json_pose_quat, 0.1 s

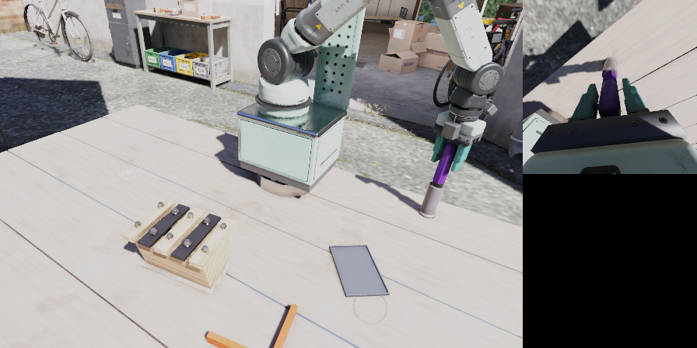R -83 420 174, -1 0 -100, 40 92 0, 45. Camera 817 419 596, -72 -45 -53, -55 84 2
{"arm": {"position": [-0.083, 0.420, 0.174], "rotation": [0.003, -0.203, -0.979, 0.001], "gripper": 0.045}}

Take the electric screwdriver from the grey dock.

{"arm": {"position": [-0.083, 0.418, 0.164], "rotation": [0.004, -0.203, -0.979, -0.001]}}
